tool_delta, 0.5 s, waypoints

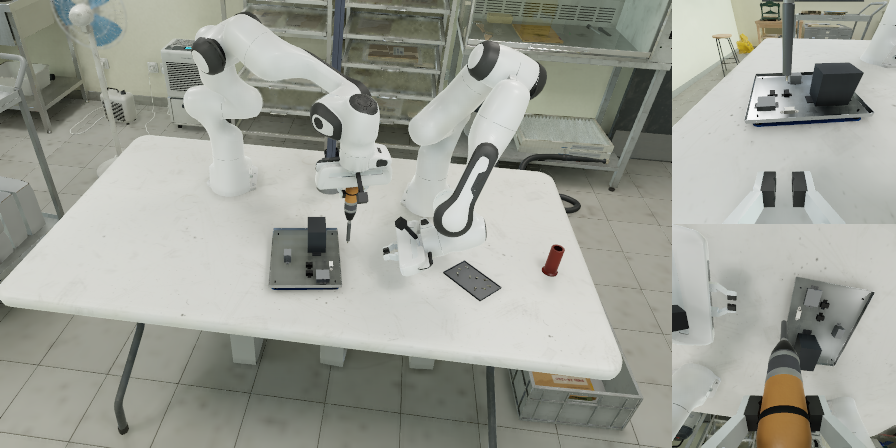R 70 784 1186, -4 99 15, -98 -1 -21, 35. L 186 985 1177, -93 36 3, 3 0 100, 13. Camera 1075, 2 60 80, 100 -4 0

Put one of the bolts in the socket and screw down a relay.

R478592558501498500465 L452479415439441545497
